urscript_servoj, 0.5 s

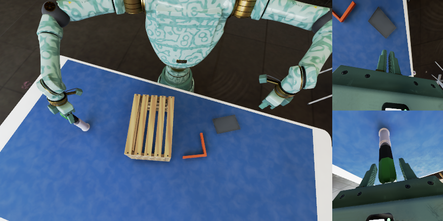R joints 100 72 -112 81 99 -69 69, 507 -552 189, 25 -18 -95, 58 81 0, 58. L joints 111 66 -106 106 -117 104 -128, 449 353 286, 0 0 -100, -71 70 0, 7. Torso joints 361. Base. Camera 766 -79 910, -40 0 -92, -4 100 2
servoj([1.7368, 1.2482, -1.9618, 1.4191, 1.7268, -1.2109, 1.2118]) # right
rq_move(121) # right
servoj([1.9300, 1.1438, -1.8484, 1.8507, -2.0463, 1.8120, -2.2318]) # left
rq_move(238) # left
set_torso([0.361])
set_base([0.000, 0.000, 0.0000])

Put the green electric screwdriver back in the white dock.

servoj([1.8582, 1.2864, -1.8956, 1.4647, 1.8183, -1.4349, 1.2527]) # right
rq_move(235) # left
set_base([0.000, 0.000, 0.0001])
